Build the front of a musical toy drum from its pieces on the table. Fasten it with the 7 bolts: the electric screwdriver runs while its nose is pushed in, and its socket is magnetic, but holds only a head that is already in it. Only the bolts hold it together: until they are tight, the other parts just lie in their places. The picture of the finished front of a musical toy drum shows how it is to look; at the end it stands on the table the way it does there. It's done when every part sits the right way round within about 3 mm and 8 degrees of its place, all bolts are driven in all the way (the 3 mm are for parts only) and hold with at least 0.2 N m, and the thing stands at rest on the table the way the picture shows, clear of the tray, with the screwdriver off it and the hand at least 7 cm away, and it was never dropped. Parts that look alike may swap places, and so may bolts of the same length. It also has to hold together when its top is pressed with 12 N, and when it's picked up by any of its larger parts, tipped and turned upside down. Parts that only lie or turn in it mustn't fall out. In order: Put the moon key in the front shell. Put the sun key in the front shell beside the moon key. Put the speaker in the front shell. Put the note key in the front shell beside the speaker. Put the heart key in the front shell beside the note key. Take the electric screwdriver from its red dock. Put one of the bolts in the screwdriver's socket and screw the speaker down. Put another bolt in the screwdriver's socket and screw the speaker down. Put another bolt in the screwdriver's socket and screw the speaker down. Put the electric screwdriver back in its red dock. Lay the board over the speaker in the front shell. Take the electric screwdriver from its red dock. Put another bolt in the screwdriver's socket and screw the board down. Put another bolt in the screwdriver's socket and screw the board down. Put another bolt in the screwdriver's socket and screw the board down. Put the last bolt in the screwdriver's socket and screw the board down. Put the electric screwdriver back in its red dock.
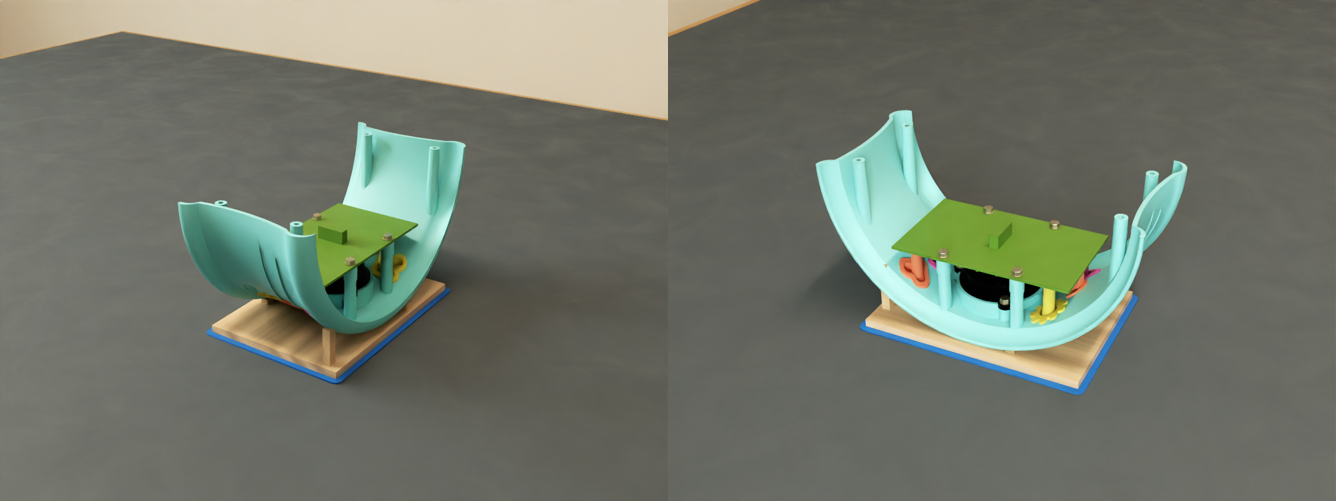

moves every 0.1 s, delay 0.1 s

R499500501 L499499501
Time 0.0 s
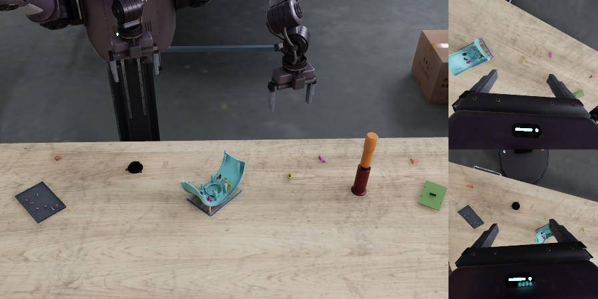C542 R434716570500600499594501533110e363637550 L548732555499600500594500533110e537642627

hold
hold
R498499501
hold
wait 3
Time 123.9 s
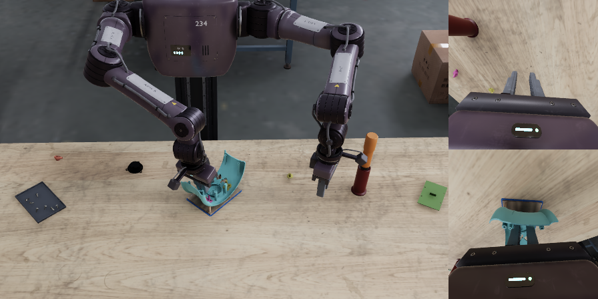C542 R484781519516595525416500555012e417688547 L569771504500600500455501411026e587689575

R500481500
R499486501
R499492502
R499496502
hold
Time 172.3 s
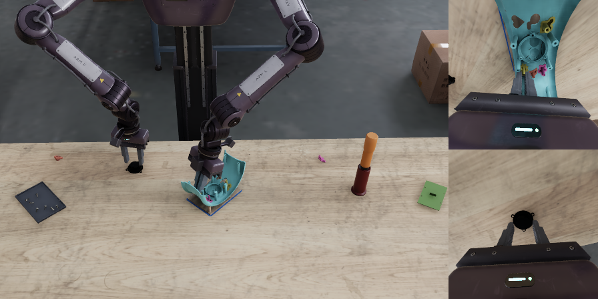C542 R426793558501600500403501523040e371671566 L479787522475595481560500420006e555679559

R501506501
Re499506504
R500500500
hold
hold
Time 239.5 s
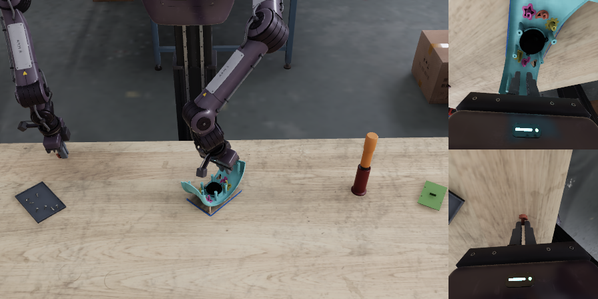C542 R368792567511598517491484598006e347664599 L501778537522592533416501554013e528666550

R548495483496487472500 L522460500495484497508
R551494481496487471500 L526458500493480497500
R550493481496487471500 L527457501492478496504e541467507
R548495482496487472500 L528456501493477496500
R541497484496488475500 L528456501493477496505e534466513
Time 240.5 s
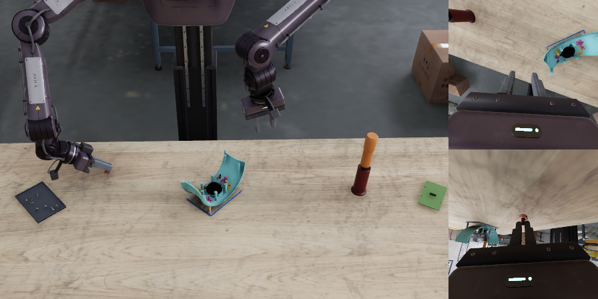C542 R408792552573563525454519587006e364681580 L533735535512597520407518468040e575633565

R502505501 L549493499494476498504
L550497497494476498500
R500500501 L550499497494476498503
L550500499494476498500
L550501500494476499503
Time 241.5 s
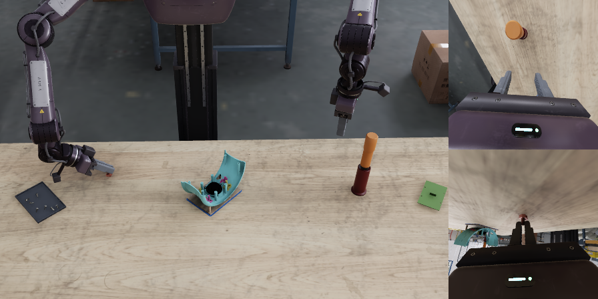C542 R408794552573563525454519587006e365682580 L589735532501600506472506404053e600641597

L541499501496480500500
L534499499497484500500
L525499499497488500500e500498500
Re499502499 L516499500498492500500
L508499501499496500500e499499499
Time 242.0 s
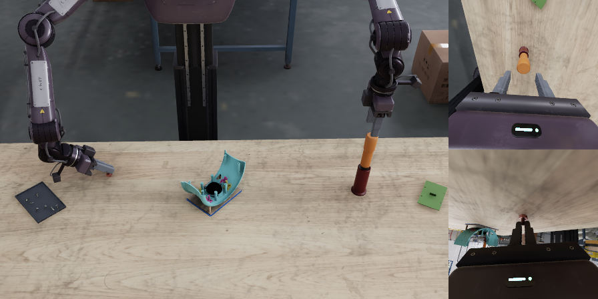C542 R408793552573563525454519587006e365682579 L605734531500600501498501400053e601642601

hold
L499497500
hold
hold
hold
hold
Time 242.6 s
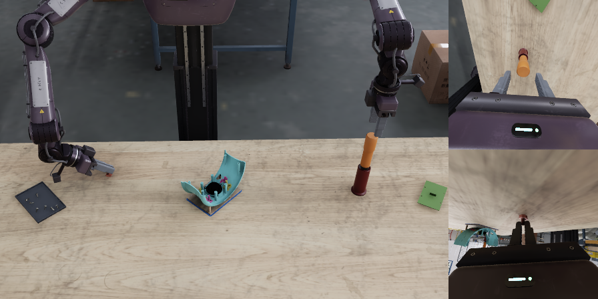C542 R408794552573563525454519587006e364682580 L607735531499600500500500400053e601642602

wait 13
R499500501500500500515
R499500501500500500508
hold
hold
hold
R500499501
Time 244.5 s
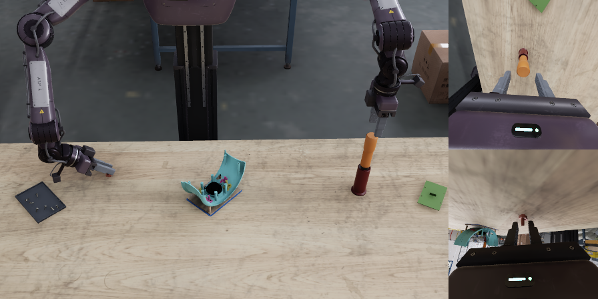C542 R408794552573563525454519587016e365682580 L607735531499600500500500400053e601642602

hold
R496495499
R492491497
R490487498498502504500
R492485500495503509500
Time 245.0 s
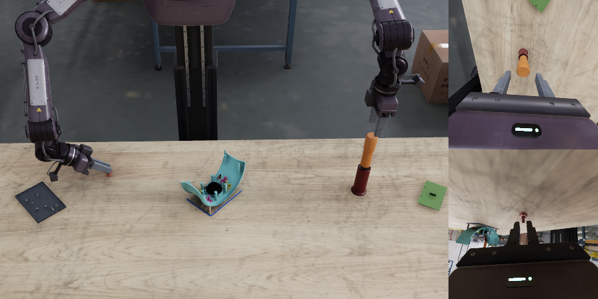C542 R406791551572565524455518587014e361679581 L607735531499600500500500400053e601642602

R497490502492506517500
R503498503488508524500
R506501503486509526500
R506500502487510525500
R505500502489509522500e495494506
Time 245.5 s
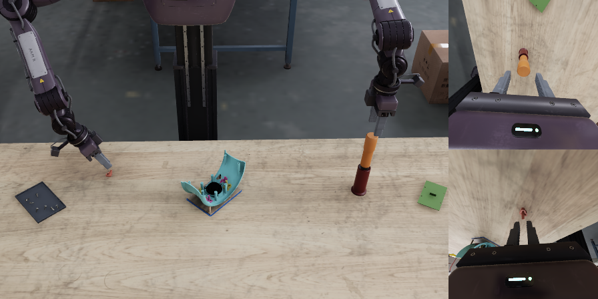C542 R407789552540592499460519590014e350669595 L607734532499600500500500400053e601642602

R502500501492506515500
R500499501495503509500
hold
R499500502499500501500
hold
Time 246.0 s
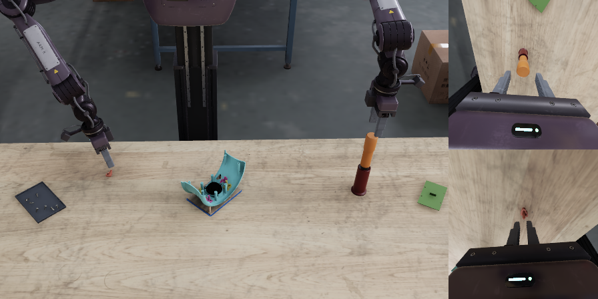C542 R407788552525596489462520590014e349668596 L607735531499600500500500400053e601642602

R500500501
hold
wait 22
R499502501
R500506501501500499500
R501510501502500498500
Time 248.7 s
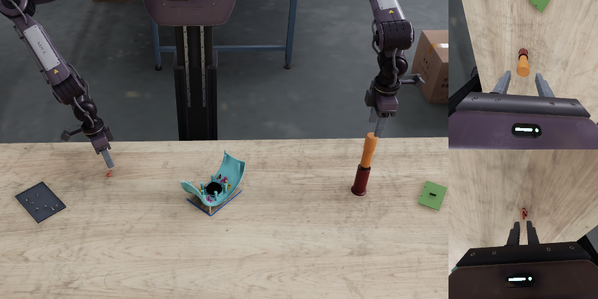C542 R407789552525596489462520590014e350669595 L607735531499600500500500400053e601642602

R501512500501500498500
R502511500
R501506501
R500502501
R500501501
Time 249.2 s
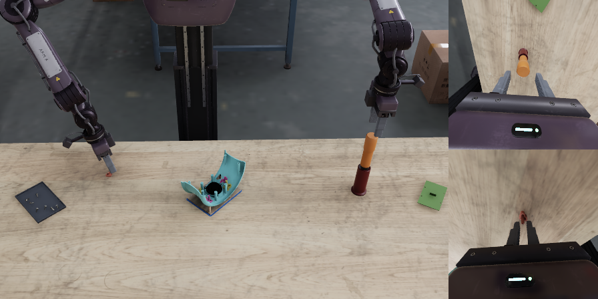C542 R408794552527596490463520591014e351672593 L607735531499600500500500400053e601642602

hold
hold
R500499500500500500486
hold
hold
hold
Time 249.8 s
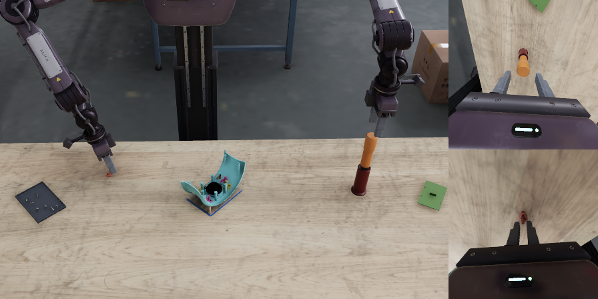C542 R409794552527596491463519591008e351672593 L607735531499600500500500400053e601642602

R499500501
hold
hold
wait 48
R499496501
R500490501
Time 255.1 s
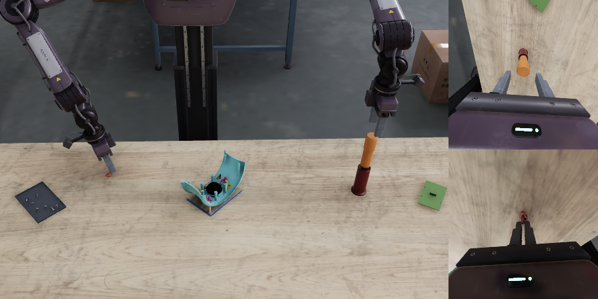C542 R409794552527596491462519591006e351672593 L607735531499600500500500400053e601642602

R508484499501500498500
R519481498502500496500
R533484496504501495500
R545488495505501493500
R550490494505500492500e516510476
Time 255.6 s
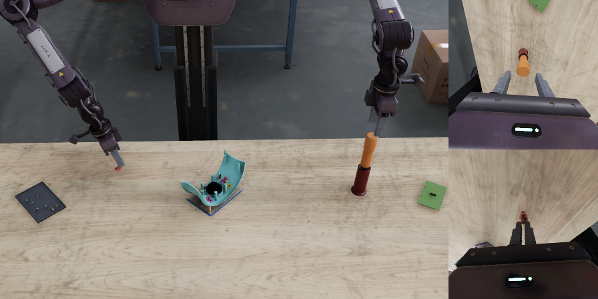C542 R422786550534594495465518592006e353672590 L607735531499600500500500400053e601642602

R550489495506500492500
R548489497506501492500
R548490497505501491500
R549490496505501491500
R550488493505501492500
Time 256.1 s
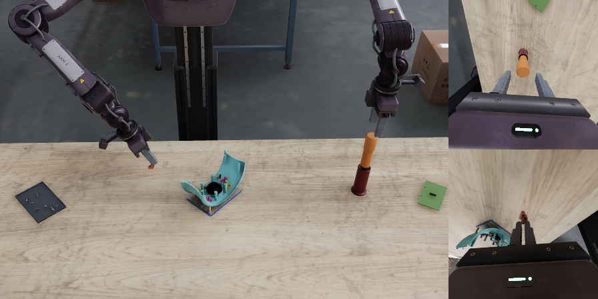C542 R450780547549587504468513594006e363679579 L607735531499600500500500400053e601642602

R551488493505500492500e528511478
R551490494506500492500
R550490493506501492500
R549489494505501492500
R548488494505501492500
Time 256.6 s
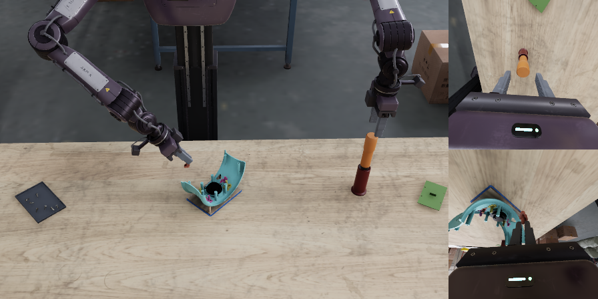C542 R475775543560579512471507595006e375684570 L607735531499600500500500400053e601642602

R546489496505501492500
R539496497504501493500
R529505499503500495500
R515513498501500497500e521507495
R503519498500500498500
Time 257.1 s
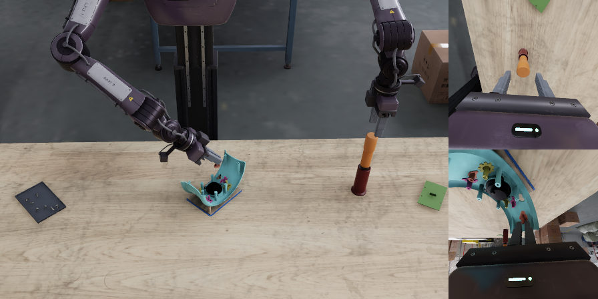C542 R497775540569570518472503596006e392691565 L607735531499600500500500400053e601642602

R497519500
R498514501
R499507501
hold
hold
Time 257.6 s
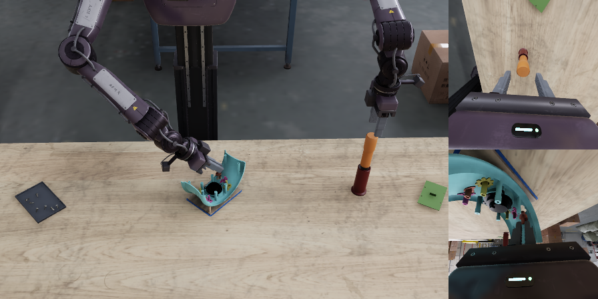C542 R497782540570570518472504596006e395693565 L607735531499600500500500400053e601642602

hold
hold
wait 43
R500501501
R500503501
R500505501
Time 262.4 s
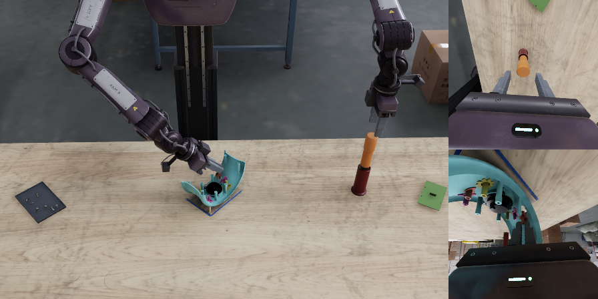C542 R497782540570570518472503596006e396694565 L607735531499600500500500400053e601642602

R500505500501501500500
R500504500
R501503501500500500500
hold
R499500502
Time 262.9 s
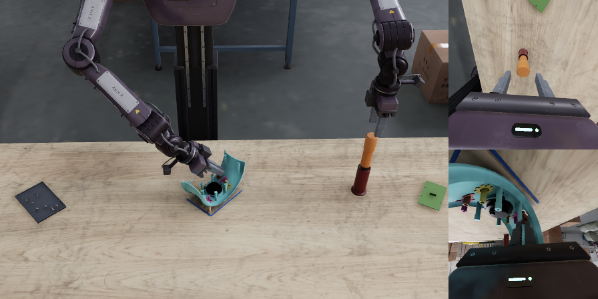C542 R498785539570570518473503596006e398694565 L607735531499600500500500400053e601642602

R498500503
R497501504
hold
R499500501
R500500500
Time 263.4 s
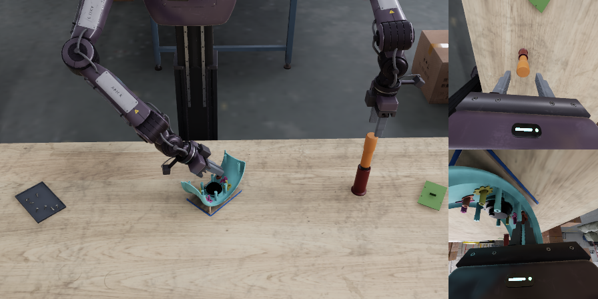C542 R497785540570569518473503596006e397695566 L607735531499600500500500400053e601642602

hold
R499499501
R497499502
R497499502
R498499501
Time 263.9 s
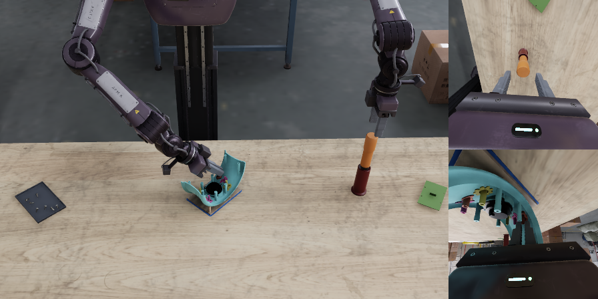C542 R497785540570569518473503596006e397695566 L607735531499600500500500400053e601642602

R499499500
R500500499
hold
R498499501
hold
